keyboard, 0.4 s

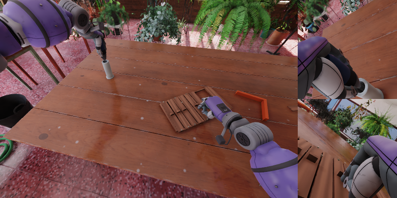R 243 449 323, -15 84 52, -24 -54 80, 0, tips 21 44 81, 17 47 124, 7 44 75, -10 40 66. L -243 318 581, 0 100 -1, 4 -1 -100, 28, tips 15 -26 124, 22 -69 125, 4 -69 125, -13 -65 122. Base. Head 13 50. Camera 476, 0 77 64, 100 0 0

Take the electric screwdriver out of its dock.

L> a1 r53 s2 x15 thumb 1 0 0
